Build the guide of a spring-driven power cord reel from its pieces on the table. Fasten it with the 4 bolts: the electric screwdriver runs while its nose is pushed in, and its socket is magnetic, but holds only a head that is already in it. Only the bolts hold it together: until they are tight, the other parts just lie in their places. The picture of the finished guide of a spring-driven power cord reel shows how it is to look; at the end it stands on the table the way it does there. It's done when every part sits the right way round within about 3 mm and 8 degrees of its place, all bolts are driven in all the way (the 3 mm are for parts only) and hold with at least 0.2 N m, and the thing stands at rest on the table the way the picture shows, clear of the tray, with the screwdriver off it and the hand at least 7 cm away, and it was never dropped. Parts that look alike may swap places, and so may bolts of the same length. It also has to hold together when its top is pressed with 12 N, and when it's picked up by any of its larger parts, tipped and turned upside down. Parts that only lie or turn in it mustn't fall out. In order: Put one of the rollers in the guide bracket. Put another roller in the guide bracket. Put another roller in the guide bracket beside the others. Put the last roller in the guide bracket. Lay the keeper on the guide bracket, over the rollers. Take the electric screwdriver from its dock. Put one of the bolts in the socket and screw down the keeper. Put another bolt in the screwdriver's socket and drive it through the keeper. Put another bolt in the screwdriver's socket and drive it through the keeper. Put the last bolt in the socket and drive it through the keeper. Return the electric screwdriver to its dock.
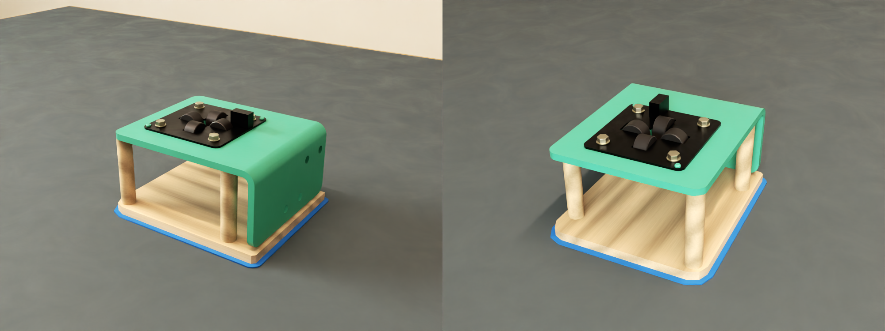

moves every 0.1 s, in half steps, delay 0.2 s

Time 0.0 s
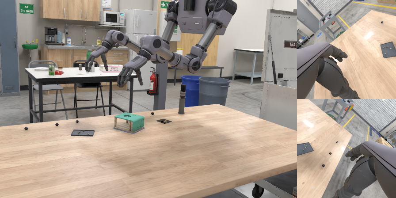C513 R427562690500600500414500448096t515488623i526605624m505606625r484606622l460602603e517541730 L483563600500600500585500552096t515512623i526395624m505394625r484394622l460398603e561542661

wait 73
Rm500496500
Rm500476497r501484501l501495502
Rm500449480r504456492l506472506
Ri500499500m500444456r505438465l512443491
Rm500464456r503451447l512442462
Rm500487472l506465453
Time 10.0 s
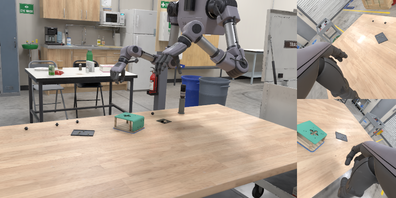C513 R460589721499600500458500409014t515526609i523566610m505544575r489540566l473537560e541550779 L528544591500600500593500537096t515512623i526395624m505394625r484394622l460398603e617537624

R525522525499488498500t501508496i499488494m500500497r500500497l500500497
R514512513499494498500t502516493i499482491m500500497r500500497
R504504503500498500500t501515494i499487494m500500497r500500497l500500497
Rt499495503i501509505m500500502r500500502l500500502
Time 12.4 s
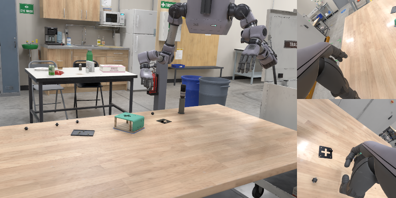C513 R507596728500600500531500405009t515530608i522563610m505544574r489540566l473537559e533548823 L637544654500600500554500584096t515512623i526395624m505394625r484394622l460398603e692536737

B472487539
B480491528
B488495517
hold
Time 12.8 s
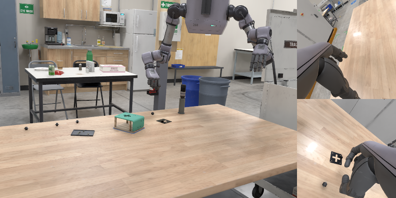C513 R515595732500600500544500410009t515530608i522563610m505544574r489540566l473537559e528548828 L654544676500600500541500591096t515512623i526395624m505394625r484394622l460398603e697536763

hold
hold
hold
hold
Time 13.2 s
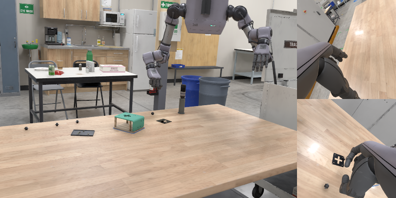C513 R516595731500600500546500411009t515530608i522563610m505544574r489540566l473537559e528548828 L657544678500600500540500592096t515512623i526395624m505394625r484394622l460398603e697536764

hold
hold
hold
hold
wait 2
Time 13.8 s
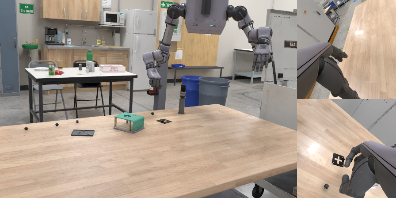C513 R516595732500600500546500411009t515530608i522563610m505544574r489540566l473537559e528548828 L657544679500600500540500592096t515512623i526395624m505394625r484394622l460398603e697536765

R500502500 L500502500
R500510500e500510500 L500510500e500510500
R500526500e500526500 L500526500e500526500
R500540500e500542500 L500540500e502542499
R500552500e500554500 L500552500e502554499
R500558500e500562500 L500560500e502562499
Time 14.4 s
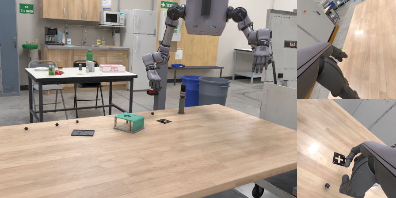C513 R516601732500600500546500411009t515530608i522563610m505544574r489540566l473537559e528553828 L657549679500600500540500592096t515512623i526395624m505394625r484394622l460398603e697541765

R500562500e498568501 L500562500e503566496
R500562500e496574502 L500564500e506570494
R500558500e495578503 L500558500e509570491
R500548500e495574503 L501548502e512566489
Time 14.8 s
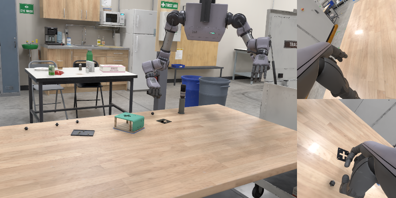C513 R516614732500600500546500411009t515530608i522563610m505544574r489540566l473537559e528563828 L657562679500600500540500592096t515512623i526395624m505394625r484394622l460398603e695552766

R500536500e493566504 L500534500e515554485
R501520502e493548504 L500520500e513540486
hold
R500500500
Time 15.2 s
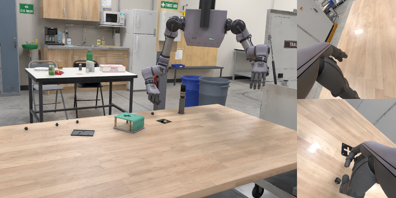C513 R516622732500600500546500411009t515530608i522563610m505544574r489540566l473537559e528573828 L657570679500600500540500592096t515512623i526395624m505394625r484394622l460398603e696562765

hold
hold
hold
hold
hold
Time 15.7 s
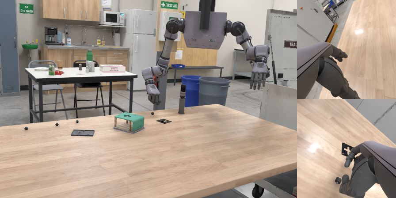C513 R516622732500600500546500411009t515530608i522563610m505544574r489540566l473537559e528574828 L657570679500600500540500592096t515512623i526395624m505394625r484394622l460398603e697562765

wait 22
R499508498500508500500
R495516496500518500500
R493530495500528500500
R489542492500536500500
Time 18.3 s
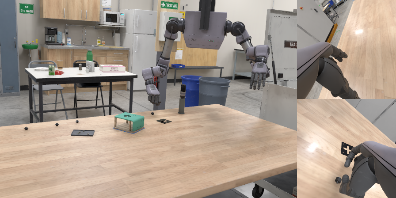C513 R516623731500600500540500408009t515530608i522563610m505544574r489540566l473537559e530574828 L657570679500600500540500592096t515512623i526395624m505394625r484394622l460398603e697562765

R490544494500532500500
R494540497500520500500
R496532497501510502500
R497522499499504503500
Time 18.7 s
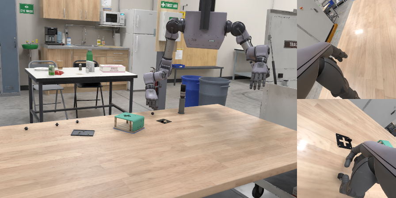C513 R514632730501600500520500402009t515530608i522563610m505544574r489540566l473537559e535575828 L657570679500600500540500592096t515512623i526395624m505394625r484394622l460398603e697562765

R500512500
R500506500
R500504500
Rt500502500i500498500
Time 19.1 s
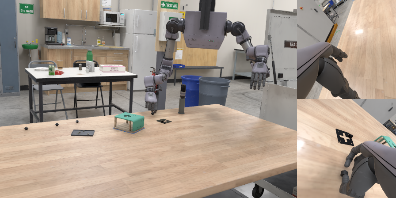C513 R513635730500600500518500402009t515530608i522563610m505544574r489540566l473537559e537575827 L657570679500600500540500592096t515512623i526395624m505394625r484394622l460398603e697562765

Rt500506500i499495500
hold
Ri499495500
Rt500502500i499495500
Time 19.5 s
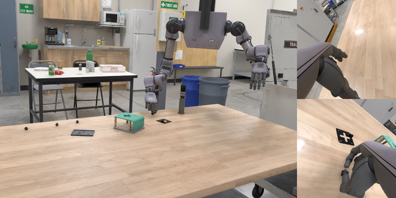C513 R513635730499600500518500402002t515534608i522559610m505544574r489540566l473537559e537576827 L657570679500600500540500592096t515512623i526395624m505394625r484394622l460398603e697562765

Rt500502500i499495500
Rt500502500i500497500
Rt501500499i500498499r500500499
Rt501501498i500498498m500500497r500500497l500500498
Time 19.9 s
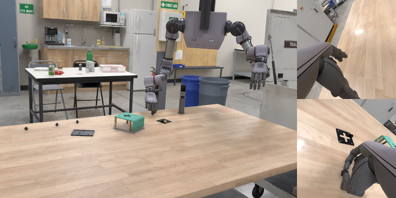C513 R513635730499600500518500402000t515535609i522555610m505544574r489540566l473537559e537575827 L657570679500600500540500592096t515512623i526395624m505394625r484394622l460398603e697562765

Rt501503498i500496498
Rm500500497r500500497l500500497
Ri500497499m500500497r500501498
Rt500503499r500501498l500501498
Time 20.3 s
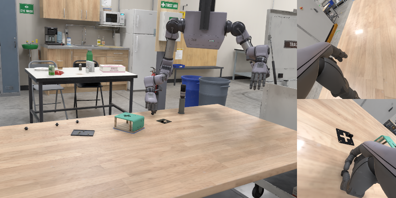C513 R513635730499600500518500402000t516535608i521554610m505544571r489540563l473537557e537575827 L657570679500600500540500592096t515512623i526395624m505394625r484394622l460398603e697562765

Rm500500498
hold
hold
hold
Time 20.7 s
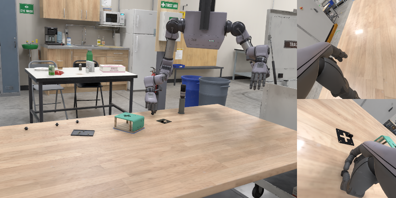C513 R513635730499600500518500402000t516535608i521554610m505544568r488541561l473538555e537575827 L657570679500600500540500592096t515512623i526395624m505394625r484394622l460398603e697562765

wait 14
R500500500
R500498500
R500494500
R500490500
R497482499
R490472498503500501500
R478460496508502502500
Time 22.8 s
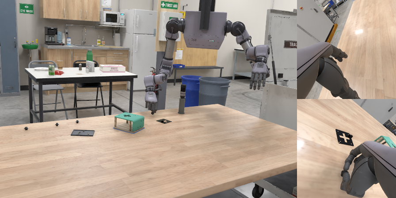C513 R513634730499600500518500402000t515535608i521554610m505544568r488541561l473538555e536575828 L657570679500600500540500592096t515512623i526395624m505394625r484394622l460398603e697562765

R460448494514504504500
R446440492516504505500i500497498
R434436492522504507500
R429438490524506507500
